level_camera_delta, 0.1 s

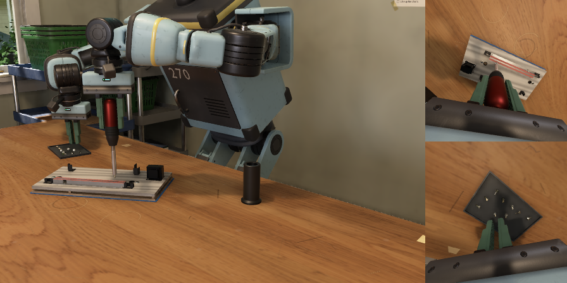R -442 371 1407, 1 100 9, -100 0 9, 10. L -241 238 1055, 0 100 0, -100 0 -1, 33. Base. Camera 409, 0 26 97, 100 0 0

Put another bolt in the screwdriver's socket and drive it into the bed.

R500512500500500500501 L500509500500500500490
